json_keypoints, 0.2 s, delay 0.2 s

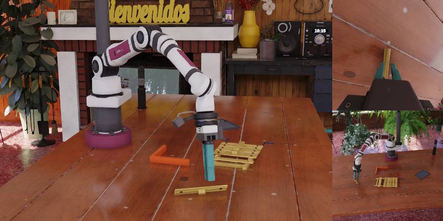R 424 -408 47, 10 -24 -97, 37 -89 26, 20. Camera 556 -1611 514, -20 95 -23, 98 20 -1
{"arm": {"points": [412.0, -379.4, 162.8, 417.0, -390.5, 41.8, 431.7, -425.8, 52.1]}}

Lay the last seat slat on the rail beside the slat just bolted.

{"arm": {"points": [412.9, -378.7, 160.7, 417.9, -390.1, 39.7, 432.6, -425.4, 50.1]}}
